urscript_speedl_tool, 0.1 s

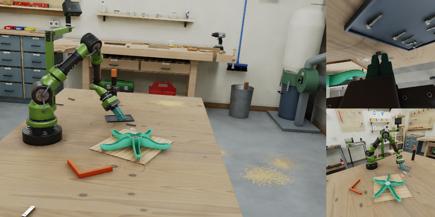R -174 593 1674, 66 71 -23, 33 0 94, 6. Camera 626, 2 30 95, 100 -7 0

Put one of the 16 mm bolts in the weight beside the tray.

speedl(in_tool([-0.015, -0.009, 0.022, -0.06, 0.00, -0.06]), a=5)
rq_move(254)
